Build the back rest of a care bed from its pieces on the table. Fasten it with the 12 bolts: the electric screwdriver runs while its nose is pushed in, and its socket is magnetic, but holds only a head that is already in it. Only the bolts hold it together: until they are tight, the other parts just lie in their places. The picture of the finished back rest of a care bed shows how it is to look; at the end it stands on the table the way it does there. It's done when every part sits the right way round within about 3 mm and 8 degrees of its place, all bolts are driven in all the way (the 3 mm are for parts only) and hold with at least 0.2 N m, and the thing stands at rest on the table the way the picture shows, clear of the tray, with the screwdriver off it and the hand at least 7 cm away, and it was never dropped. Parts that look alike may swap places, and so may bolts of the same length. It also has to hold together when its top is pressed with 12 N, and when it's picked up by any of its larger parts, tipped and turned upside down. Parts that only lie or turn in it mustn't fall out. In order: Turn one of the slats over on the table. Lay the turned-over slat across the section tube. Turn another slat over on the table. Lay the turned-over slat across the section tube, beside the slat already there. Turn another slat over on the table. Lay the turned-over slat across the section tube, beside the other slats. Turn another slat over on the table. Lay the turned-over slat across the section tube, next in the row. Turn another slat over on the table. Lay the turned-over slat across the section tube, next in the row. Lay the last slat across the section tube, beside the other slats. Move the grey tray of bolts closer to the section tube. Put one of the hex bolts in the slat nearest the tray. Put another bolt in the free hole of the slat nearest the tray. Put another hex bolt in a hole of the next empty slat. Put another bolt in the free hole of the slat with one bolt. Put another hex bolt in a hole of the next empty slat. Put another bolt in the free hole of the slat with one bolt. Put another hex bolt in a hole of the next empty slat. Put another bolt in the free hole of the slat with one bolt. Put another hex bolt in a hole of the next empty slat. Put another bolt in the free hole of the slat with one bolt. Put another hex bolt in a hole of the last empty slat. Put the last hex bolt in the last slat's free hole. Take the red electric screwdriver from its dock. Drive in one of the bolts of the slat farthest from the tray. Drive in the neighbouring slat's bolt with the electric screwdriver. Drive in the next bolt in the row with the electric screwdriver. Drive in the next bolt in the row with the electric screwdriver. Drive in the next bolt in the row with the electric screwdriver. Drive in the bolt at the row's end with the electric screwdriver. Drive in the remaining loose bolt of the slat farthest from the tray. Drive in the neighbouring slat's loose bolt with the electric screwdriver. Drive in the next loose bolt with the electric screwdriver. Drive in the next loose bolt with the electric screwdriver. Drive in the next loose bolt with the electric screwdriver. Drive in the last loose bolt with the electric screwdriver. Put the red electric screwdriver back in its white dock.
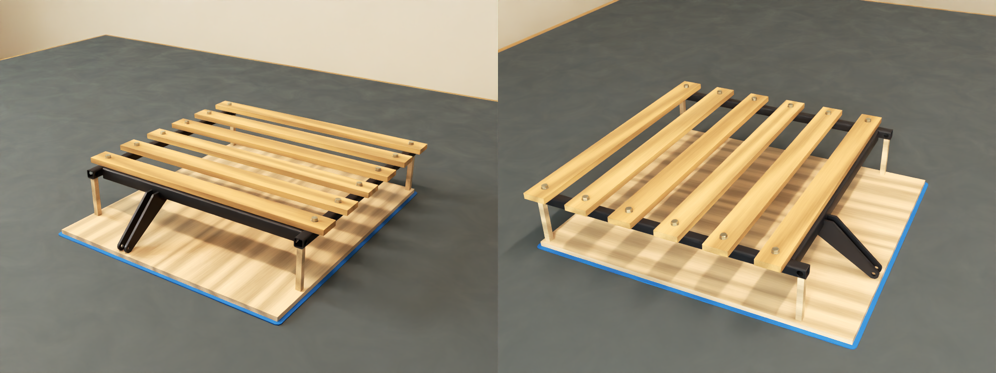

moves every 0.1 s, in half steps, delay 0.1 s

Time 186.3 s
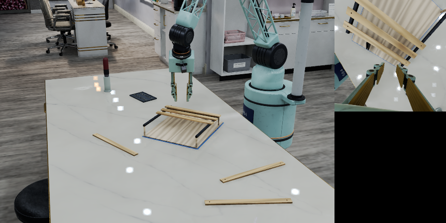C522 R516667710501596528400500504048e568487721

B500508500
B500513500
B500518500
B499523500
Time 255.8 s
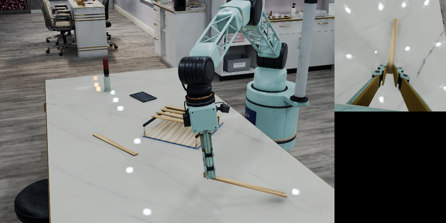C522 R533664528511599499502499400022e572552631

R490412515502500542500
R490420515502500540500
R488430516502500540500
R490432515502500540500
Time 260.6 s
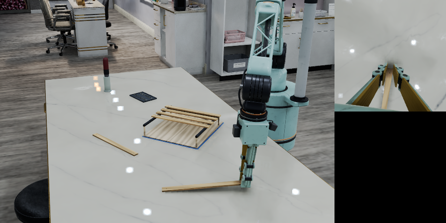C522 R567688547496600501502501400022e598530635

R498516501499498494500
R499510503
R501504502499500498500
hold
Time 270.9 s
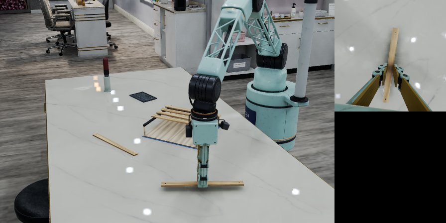C522 R529686549499600499501500400021e575538638

R477452583502512499500
R481456590504512498500
R480462593504514498500
R476464593504514498500
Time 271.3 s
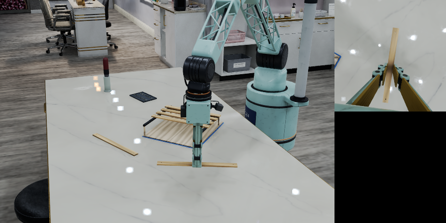C522 R525675566499600498492498400021e574523652

R477470595506512499500
R479474596506512499500
R479478596504512500500
R479480598504512498500
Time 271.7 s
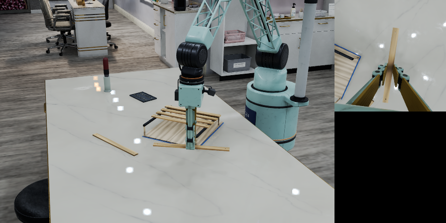C522 R520668587499600498482498402021e573511666

R481482599504514498500
R483484598504514500500
R484488600504512500500
R482492601504512500500
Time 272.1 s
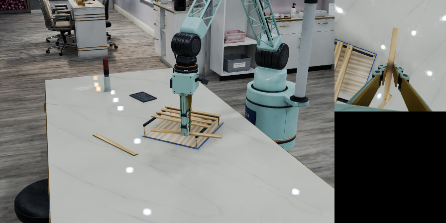C522 R516664609499600498472498404021e572502680

R480496600504514500500
R477500599504514500500
R476508598504512500500
R478516592504512500500
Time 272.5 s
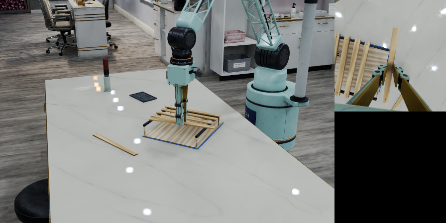C522 R512663631499600498463498407021e571495692

R477528583504512500500
R479538571504510500500
R485536547504508500500
R492526523
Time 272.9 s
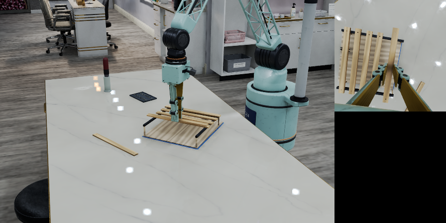C522 R508669649500600499455499411021e566495700

R498514508
R499506503
hold
hold
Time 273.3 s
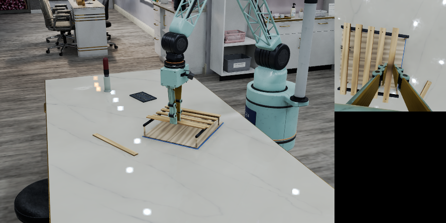C522 R507673653500600500453500412021e564496699

hold
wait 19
R498504501
R498510501
R498514501
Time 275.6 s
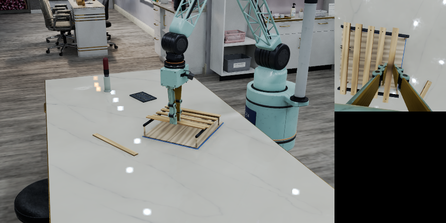C522 R506673653500600500453500412021e563496699

R500512500
R500510500
R500506500
R500506500
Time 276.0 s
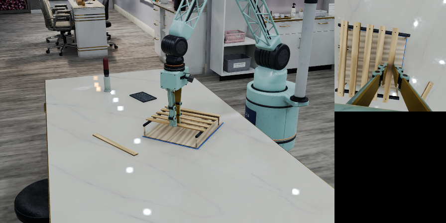C522 R506676653500600500453500412021e562498698

R500504500
R500504500
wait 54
R500504500500500500514
R500504500500500500511
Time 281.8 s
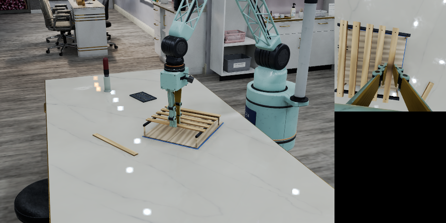C522 R506676653500600500453500412021e562498698

hold
hold
R500498500
R497492499
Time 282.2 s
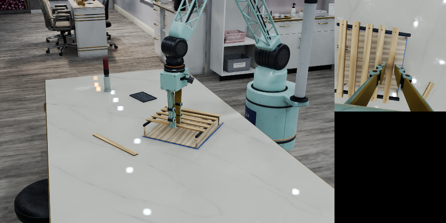C522 R506677653500600500453500412033e561498698

R496486497
R484474495500502500500
R466462491500506500515
R440462487500508500500
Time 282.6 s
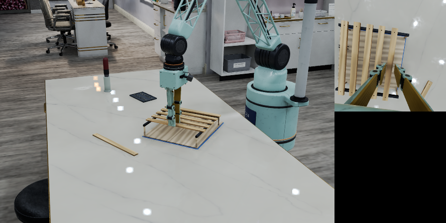C522 R505674652500600500453500412033e562497699

R419470481500510500500
R404484475500510500500
R401494474500510500500
R402504476498512501500
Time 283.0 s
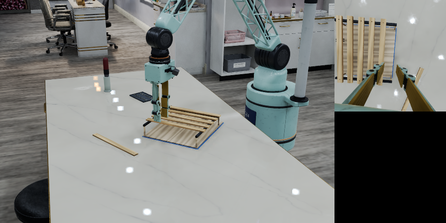C522 R488666648500600500447500415048e556500699

R406510478499512503500
R405516481500510504500
R405522481500510504500
R406524478497512504500
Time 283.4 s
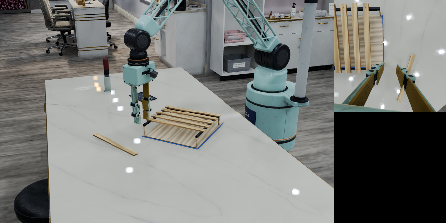C522 R467668644502600501440502420048e543511696

R407528476497512504500
R412536477498510505500
R420542480498510505500
R442536486498508505500
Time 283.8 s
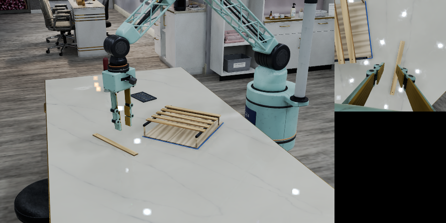C522 R447673639502600501433502426048e530526692

R464530492498504505500
R483516498498502505500
hold
R500500500
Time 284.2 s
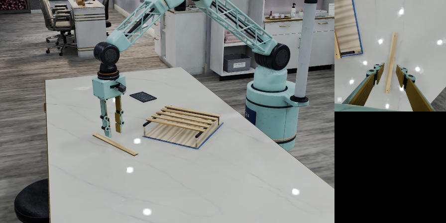C522 R438680637501600501430501428048e524534690

hold
hold
hold
hold
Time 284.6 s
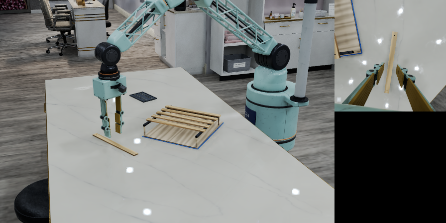C522 R438680637500600500430500428048e524534690

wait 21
R500502500500500500490
R500510500
R502520499
R503532496
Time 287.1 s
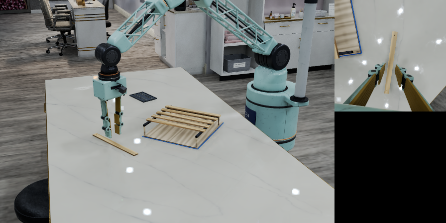C522 R438681637500600500430500428038e524534690

R503542494
R503544496500498500500
R503536501
R501518502
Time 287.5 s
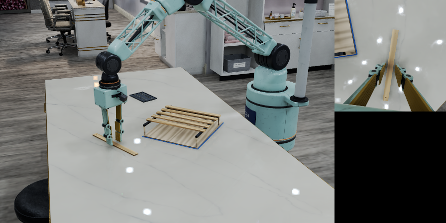C522 R439690636500600500431500428038e522538688

R500508500
R500504500
hold
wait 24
R500502500500500500490
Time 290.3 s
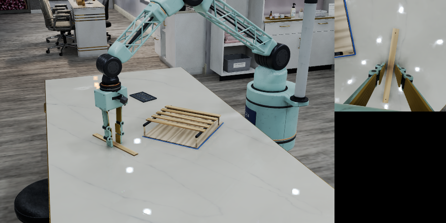C522 R439692636500600500431500428038e521539687

R500502500500500500490
R500502500500500500490
R500502500500500500482
hold
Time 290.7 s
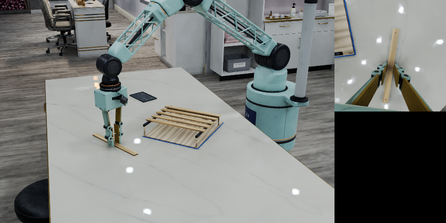C522 R439692636500600500431500428022e521539687

hold
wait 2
R500498500
R500490500
R507476501
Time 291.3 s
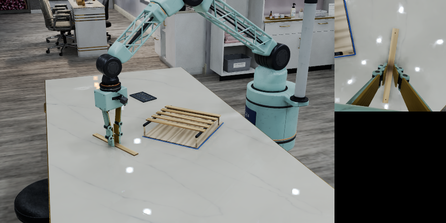C522 R439692636500600500431500428021e521539687

R521460500500498500500
R538448502500494500500
R557442505500490500500
R573446508501490497500
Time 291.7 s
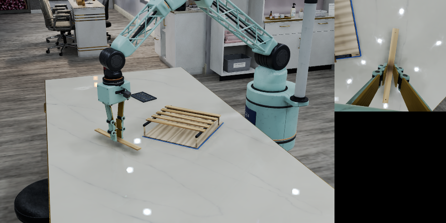C522 R443684637499600500432499426021e526532689

R580454509501488497500
R587462509503488496500
R593464508503488496500
R597468506502488495500
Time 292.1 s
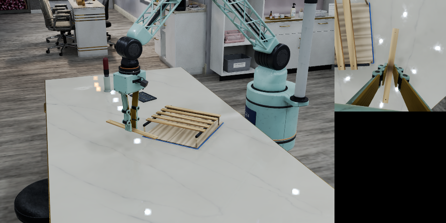C522 R461674639498600499439498421021e539517692

R598474508502490495500
R597482511502490495500
R601490513502488495500
R595506512502488495500
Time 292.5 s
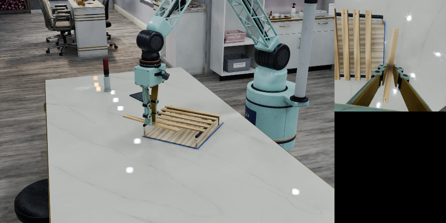C522 R482668640498600499446498416021e554504695

R582522508503490496500
R555528504503494496500
R530524502502496495500
R512516500
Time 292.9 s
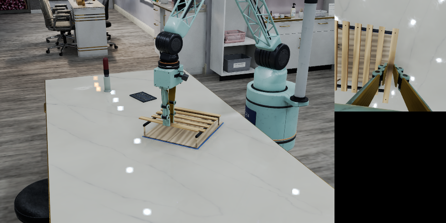C522 R500671642498600500452499412021e562499695

hold
hold
hold
hold
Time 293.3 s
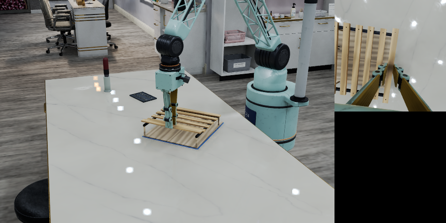C522 R502673642500600500453500412021e561500694

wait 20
R498506501
R498512501
R498514501
R501510502
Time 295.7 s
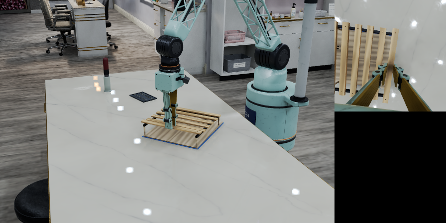C522 R501675642500600500453500412021e560501693

R501508502
R503506501
R500504500
R500504500
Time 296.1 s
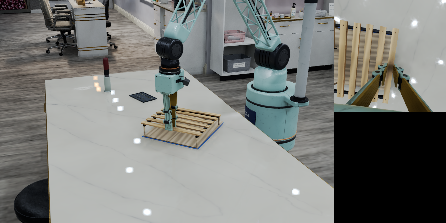C522 R501676643500600500453500412021e559502693

R499504498500500500500
hold
hold
hold
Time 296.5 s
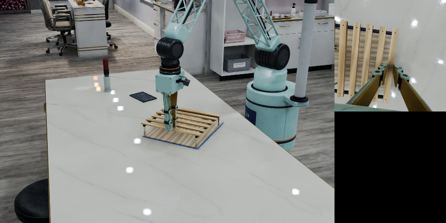C522 R501676642500600500453500412021e559502692

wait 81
R498504501500500500515
R498504501500500500511
hold
hold
R500498500
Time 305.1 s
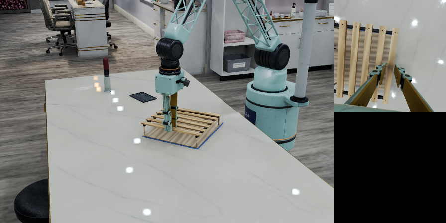C522 R501677643500600500453500412033e559502692

R500494500
R500490500
R500480504500502500500
R500470512500506500500
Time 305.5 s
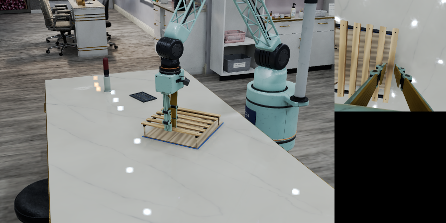C522 R501676643500600500453500412033e560502693

R497464524500512500500
R495470532500518500540
R496482530500516500540
R496492523500510500540
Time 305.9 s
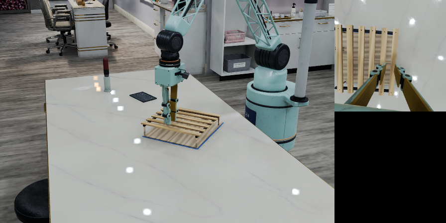C522 R501669647499600500445499416034e563497698

R498498513502506499540
R500500504502502499540
R500500500502500499540
R500500500500498500530
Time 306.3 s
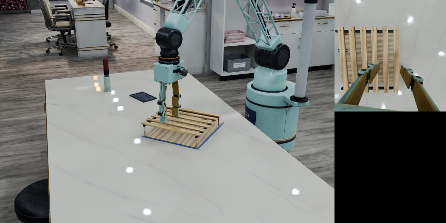C522 R500668651499600500441499419088e563496701

hold
R500500500500500500500
hold
hold
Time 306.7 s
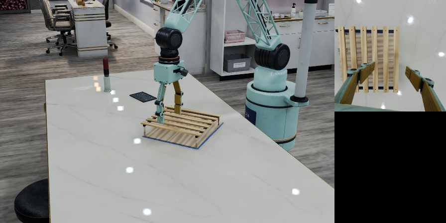C522 R500668651500600500442499419117e563496701

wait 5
B500498500
B500492500
R500500500 B500484500
B501476500
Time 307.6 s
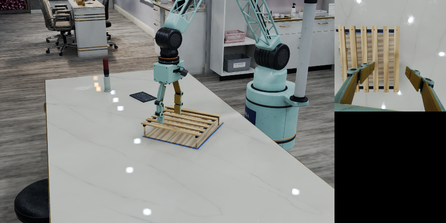C522 R500668652500600500441500419118e562496702

B501469500
B500462500
B500456500
B500452500
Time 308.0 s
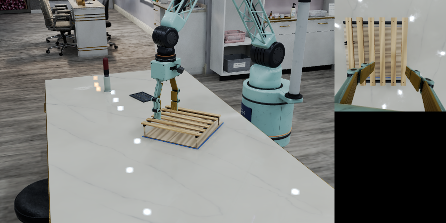C522 R496668664500600500441500419118e558496714

B501447500
B501443499
B500439499
B501436500
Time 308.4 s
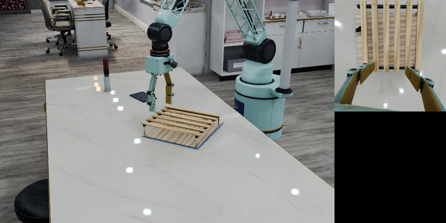C522 R489668687500600500441500419118e552496736

B501435500
B500434500
B501434500
B501435500
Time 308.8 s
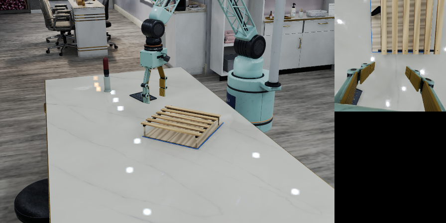C522 R481668714500600500441499419118e543496764

B500437500
B501440500
B501443499
B500447499
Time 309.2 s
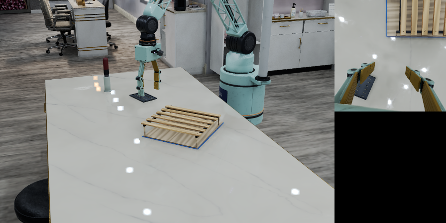C522 R472668741500600499441499419118e535496791

B501452500
B501458500
B500464500
B500471500
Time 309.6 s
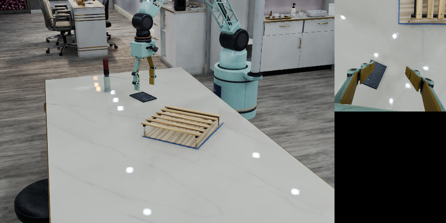C522 R466668762500600499441499419118e528496812

B500478500
B501485500
B501493500
hold
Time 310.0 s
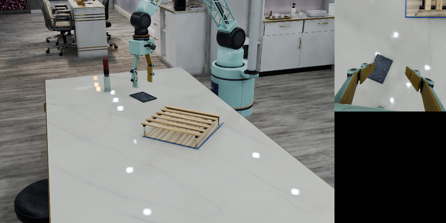C522 R462668772500600499441499419118e525496822

hold
hold
hold
hold
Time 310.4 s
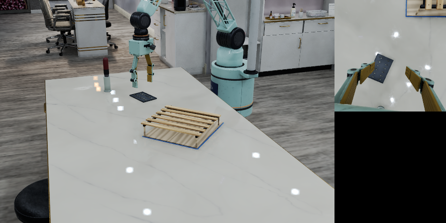C522 R462668772500600500441499419118e525496822

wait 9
R499502507500504500500
R499504519500508500500
R498514533500514500500
R494526547500522500500
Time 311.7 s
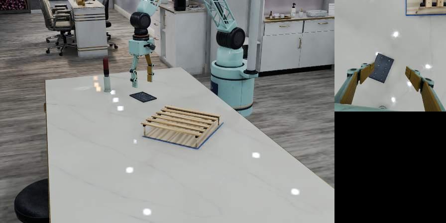C522 R462668774500600500439500421118e525496823

R490542553500524500500
R492552552500524500500
R493548538501522502500
R498532522501514502500
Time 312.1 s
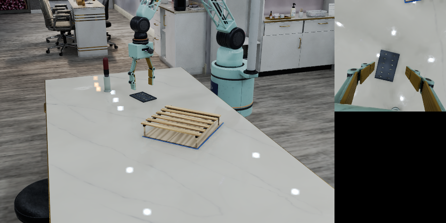C522 R461677785500600499426499433118e519498826

R500516509503508501500
hold
hold
hold
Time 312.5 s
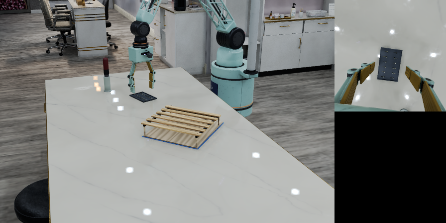C522 R460682788500600500421500439118e516500826

hold
hold
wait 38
R500504500500500500489
R501510502
